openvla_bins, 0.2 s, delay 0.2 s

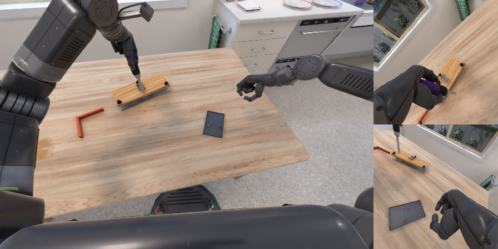R 241 -115 546, -28 63 73, -54 -73 43, 2, tips 17 35 106, 18 59 107, 6 43 74, -10 40 66, -22 39 60. L -201 -229 471, -5 58 82, 16 81 -56, 22, tips 15 -27 124, 24 -64 125, 6 -64 125, -10 -43 56, -22 -42 51. Base. Head -3 53. Camera 555, 0 -53 -85

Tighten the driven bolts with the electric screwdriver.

128 128 128 128 128 128 3 128 128 128 128 128 128 128 128 128 128 128 128 128 128 128 128 128 128 128 128 128 20 128 128 128 128 128 128 128 128 128 128 128 128 128 128 128 128 128 128 128 128
